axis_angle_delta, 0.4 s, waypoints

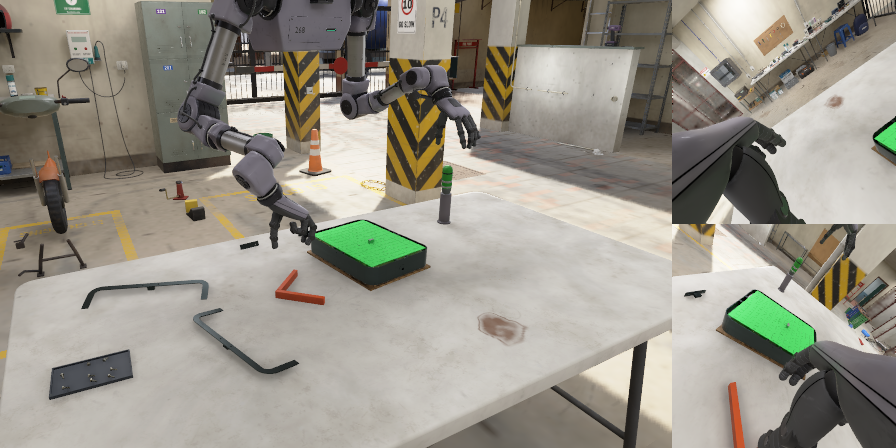R 316 -313 140, -1 -5 -100, 28 96 -5, 69, tips 16 5 125, 24 87 126, 5 91 126, -11 41 62, -27 38 56. L 400 269 321, 8 -2 -100, -98 17 -9, 96, tips 15 13 122, 26 -106 124, 5 -106 125, -16 -106 122, -40 -102 103. Base. Camera 1238 -1025 641, -68 64 -37, 69 72 -1

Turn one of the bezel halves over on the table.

right position: 0.0 0.1 0.0; rotation: 0.84 -0.53 -0.16 0.1; gripper: 6.7; thumb: 0.0 0.0 0.0; index: 0.0 0.0 0.0; middle: 0.0 0.0 0.0; ring: 0.0 0.0 0.0; little: 0.0 0.0 0.0
left position: 0.0 0.1 0.0; rotation: 0.87 0.50 -0.06 0.1; thumb: 0.0 0.0 0.0; index: 0.0 0.0 0.0; middle: 0.0 0.0 0.0; ring: 0.0 0.0 0.0; little: 0.0 0.0 0.1
base: 1.4 -7.3 3.0
